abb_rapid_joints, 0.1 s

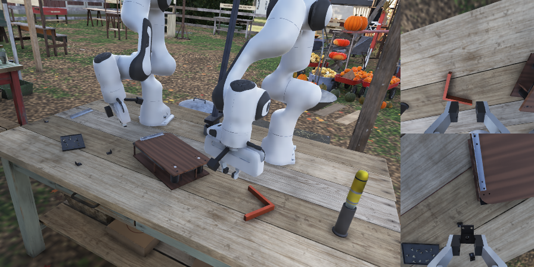R joints 11 -4 4 151 14 44 37, 433 -244 161, -20 11 -97, 54 84 -2, 19. L joints 12 7 -6 136 1 37 -9, 560 300 176, 0 1 -100, -26 -97 0, 24. Camera 1263 511 648, -82 -38 -43, -45 89 8
T_ROB_R: MoveAbsJ [10.8,-4.1,3.9,150.7,13.8,44.1,37.0], vmax, fine, tool0;
T_ROB_R: g_MoveTo 18.6;
T_ROB_L: MoveAbsJ [12.5,6.6,-5.5,136.2,1.1,37.2,-8.8], vmax, fine, tool0;
T_ROB_L: g_MoveTo 23.8;

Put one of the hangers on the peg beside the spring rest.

T_ROB_R: MoveAbsJ [13.7,-1.9,6.8,149.3,15.0,43.5,36.4], vmax, fine, tool0;
T_ROB_R: g_MoveTo 0.0;
